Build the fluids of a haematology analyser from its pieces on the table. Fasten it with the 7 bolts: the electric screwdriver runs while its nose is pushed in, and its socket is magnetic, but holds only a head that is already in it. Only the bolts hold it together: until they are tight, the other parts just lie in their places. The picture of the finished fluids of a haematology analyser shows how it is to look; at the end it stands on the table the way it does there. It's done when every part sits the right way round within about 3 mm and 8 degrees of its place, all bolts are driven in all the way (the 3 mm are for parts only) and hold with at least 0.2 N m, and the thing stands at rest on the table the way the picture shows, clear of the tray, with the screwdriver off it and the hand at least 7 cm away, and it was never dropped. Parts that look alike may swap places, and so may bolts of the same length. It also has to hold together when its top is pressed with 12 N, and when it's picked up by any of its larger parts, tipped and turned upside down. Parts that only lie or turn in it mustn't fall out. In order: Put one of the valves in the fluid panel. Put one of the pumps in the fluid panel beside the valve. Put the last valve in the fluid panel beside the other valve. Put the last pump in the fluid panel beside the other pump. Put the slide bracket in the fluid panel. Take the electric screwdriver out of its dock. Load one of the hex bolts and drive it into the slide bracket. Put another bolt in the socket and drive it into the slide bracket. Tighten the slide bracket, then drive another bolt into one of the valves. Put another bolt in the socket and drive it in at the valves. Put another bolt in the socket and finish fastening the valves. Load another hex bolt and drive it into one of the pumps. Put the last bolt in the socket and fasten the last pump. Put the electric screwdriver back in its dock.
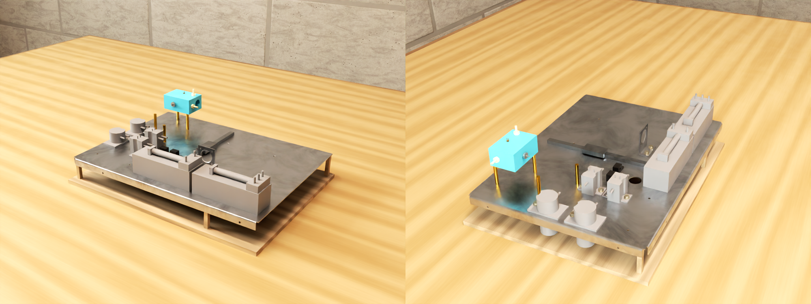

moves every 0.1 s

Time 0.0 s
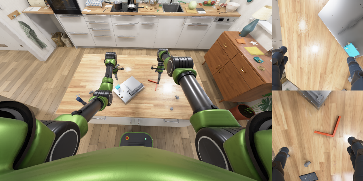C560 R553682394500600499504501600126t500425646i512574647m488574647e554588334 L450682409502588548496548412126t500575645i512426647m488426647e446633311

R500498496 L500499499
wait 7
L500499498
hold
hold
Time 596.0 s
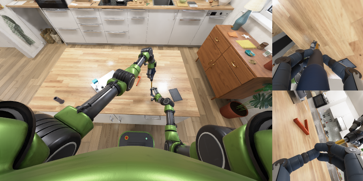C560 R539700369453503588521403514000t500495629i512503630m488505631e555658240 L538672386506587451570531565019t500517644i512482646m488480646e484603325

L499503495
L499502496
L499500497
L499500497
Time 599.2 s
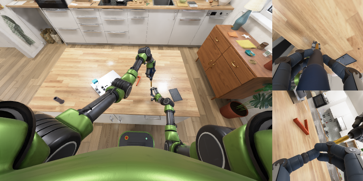C560 R539699369453503588521403514000t500495629i512503630m488505631e555658240 L535668385511591459579517559018t500517644i512482646m488480646e479615320

L483485477516518481500
L482487475516518481500
L482488476516518481500
L482489476516518481500
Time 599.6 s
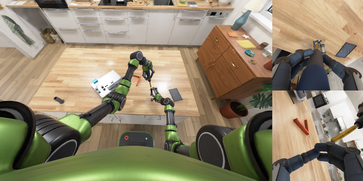C560 R539699369453503588521403514000t500495629i512503630m488505631e555658240 L530664377525593474590487541018t500517644i512482646m488480646e470633308

L483490478515517482500
L484491480514516484500
L487492483512514486500
L490493487509511489500
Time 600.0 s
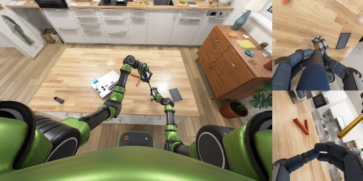C560 R539697367453503588521403514000t500495629i512503630m488505631e556655238 L525659369539591484591465520018t500517644i512482646m488480646e462639296

L494495492
hold
hold
L499499499500500500500
hold
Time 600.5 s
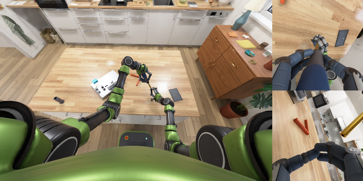C560 R539700370453503588521403514000t500495629i512503630m488505631e555658240 L524661370542590485591461516018t500517644i512482646m488480646e461643297

hold
hold
hold
hold
hold
hold
Lm500527488
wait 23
Rt500504498
hold
hold
hold
hold
hold
hold
hold
hold
hold
hold
L502500503500503501500
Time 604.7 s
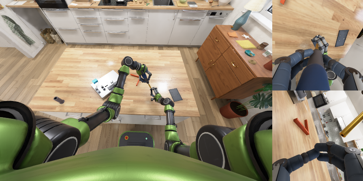C560 R539697367453503588521403514000t500495629i512503630m488505631e556655238 L524658368542590485591461516018t500517644i512482646m488480646e461641294

L505502508498506502500
L509504514497510503500
L510506518497512504500
L511507519497513505500
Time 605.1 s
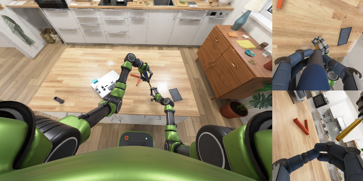C560 R539697367453503588521403514000t500495629i512503630m488505631e556655238 L527661373536591477593464506018t500517644i512482646m488480646e464635302

Rm500494495 L511506518497513505500
L510505516497512504500
L508504514498511503500
L506503511498509503500
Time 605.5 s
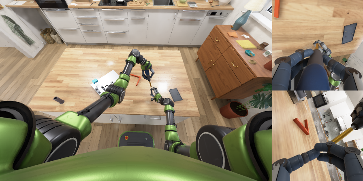C560 R539700369453503588521403514000t500495629i512503630m488505631e555658240 L530666381528591469595469494018t500517644i512482646m488480646e469625316

L505502509499507502500
L503500506499505502500
L501499502
hold
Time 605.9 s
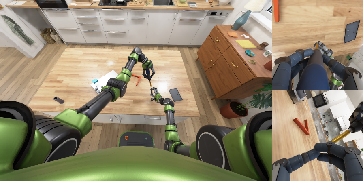C560 R539700369453503588521403514000t500495629i512503630m488505631e555658240 L532667383524591466595471489018t500517644i512482646m488480646e472617322

hold
hold
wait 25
L500500498
L501504497
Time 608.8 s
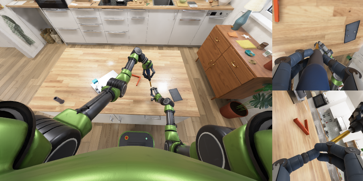C560 R539700369453503588521403514000t500495629i512503630m488505631e555658240 L532667383524591466595471489018t500517644i512482646m488480646e472617322

L501508495
L502510494
L502510494
L502508495
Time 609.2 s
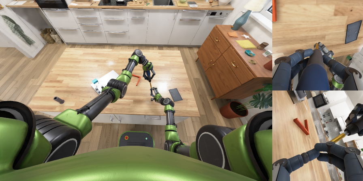C560 R539700369453503588521403514000t500495629i512503630m488505631e555658240 L533671381524591466595471489018t500517644i512482646m488480646e472618321

L501506496
L500504497
L500502497
hold
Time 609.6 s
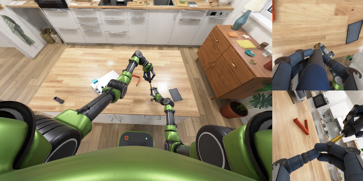C560 R539700369453503588521403514000t500495629i512503630m488505631e555658240 L533673381524591466595471489018t500517644i512482646m488480646e473618320

L499499498
L499499499
hold
L499499499
L500499498
hold
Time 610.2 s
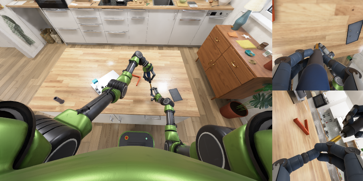C560 R539700369453503588521403514000t500495629i512503630m488505631e555658240 L533673381524591466595471489018t500517644i512482646m488480646e473618320

hold
L500498498
hold
L501499498
hold
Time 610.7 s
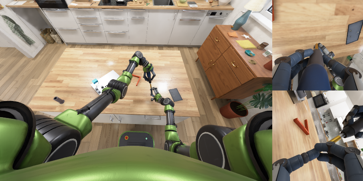C560 R539700369453503588521403514000t500495629i512503630m488505631e555658240 L534673380524591466595471489018t500517644i512482646m488480646e473618320

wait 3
Rm500494496 L499499498
L499500498
L498500498
hold
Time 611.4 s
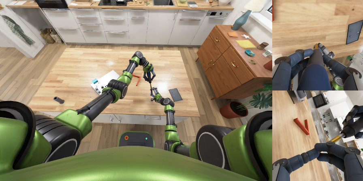C560 R539700369453503588521403514000t500495629i512503630m488505631e555658240 L534674380524591466595471489018t500517644i512482646m488480646e473618320

hold
L499500498
L499499498
L499497499
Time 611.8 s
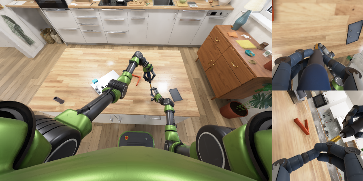C560 R539700369453503588521403514000t500495629i512503630m488504631e555658240 L533674380524591466595471489018t500517644i512482646m488480646e473618320

L498495500
L497491502
L495486502501499499500
L494480502503499499500
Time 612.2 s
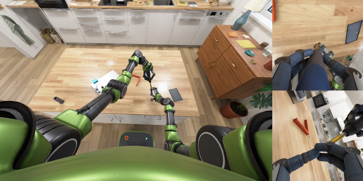C560 R539699369453503588521403514000t500495629i512503630m488505631e555658240 L533671381524591467595471489018t500517644i512482646m488480646e472618320

L492475498505499499500
L491471492508498500500
L491470488509497500500
L492473486509497500500
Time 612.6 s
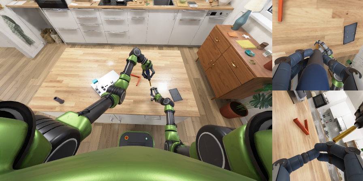C560 R539699369453503588521403514000t500495629i512503630m488505631e555658240 L530662379525594476595471489018t500517644i512482646m488480646e470626315

L493478489507498499500
L496487493
hold
L499497498
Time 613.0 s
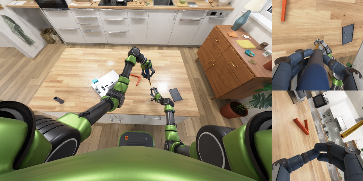C560 R539700370453503588521403514000t500495629i512503630m488505631e556658240 L529658378527595481595471489018t500517644i512482646m488480646e468631311

hold
hold
hold
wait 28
Rt500505497
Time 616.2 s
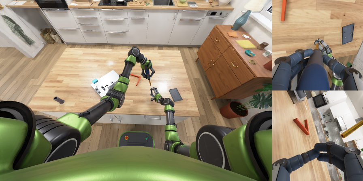C560 R539700369453503588521403514000t500495629i512503630m488505631e555658240 L529658377527594481595471489018t500517644i512482646m488480646e468631311

hold
hold
hold
hold
L500500501500500501500
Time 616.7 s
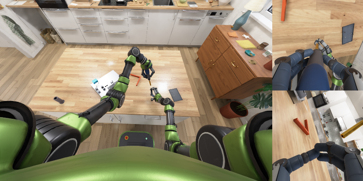C560 R539700369453503588521403514000t500495629i512503630m488505631e555658240 L529658377527594481595471489018t500517644i512482646m488480646e468631311

L503504504497500502500
L506509507495501503500
L508513510493501504500
L508514511492501504500m500527489
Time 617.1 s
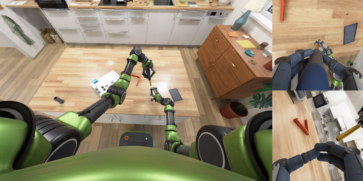C560 R539700370453503588521403514000t500495629i512503630m488505631e556658240 L531662380523594474596474490018t500517644i512482646m488480646e471626315

L508512510492501504500
L506510508493501503500
L505508506495501502500
L503505504497500502500
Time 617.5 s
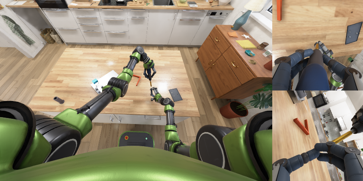C560 R539700369453503588521403514000t500495629i512503630m488505631e555658240 L533666383519592466597476491018t500517644i512482646m488480647e474615322

L502502501
hold
L499499499500500500500
L499498499
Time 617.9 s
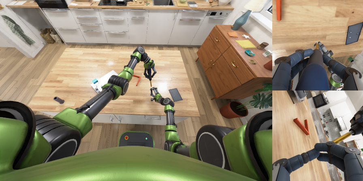C560 R539699369453503588521403514000t500495629i512503630m488505631e555658240 L534667384518592465597477491018t500517644i512482646m488480647e475613323

hold
hold
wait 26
L499502497
L499506495
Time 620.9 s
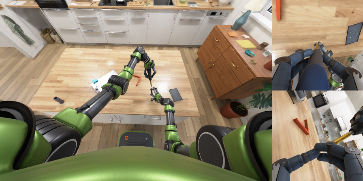C560 R539700369453503588521403514000t500495629i512503630m488505631e555658240 L534667384518592465597477491018t500517644i512482646m488480647e475612324

L500509493
L501510493
L501509494
L501507495
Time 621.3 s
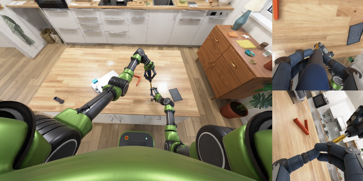C560 R539700369453503588521403514000t500495629i512503630m488505631e555658240 L534671382518592465597477491018t500517644i512482646m488480647e475614322

L500504496
L500502496
L500501497
hold
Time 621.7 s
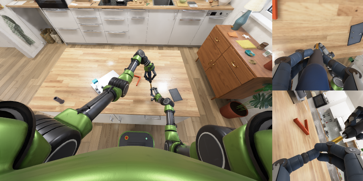C560 R539700369453503588521403514000t500495629i512503630m488505631e555658240 L535673381518592465597477491018t500517644i512482646m488480647e475615322

L499500498
Lm500527488
L499499498
hold
